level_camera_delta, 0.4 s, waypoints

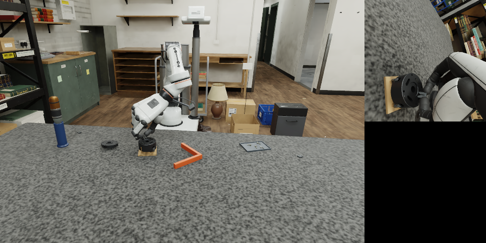R -171 429 910, -36 90 23, -64 -6 -77, 0, tips 25 51 154, 26 80 156, 9 64 89, -14 61 79, -31 60 72. Base. Camera 487, 0 36 93, 100 -1 0

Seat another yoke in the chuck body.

R500502500499500500500t503513494i502485492m500500500r500500500l501500500 B500500500
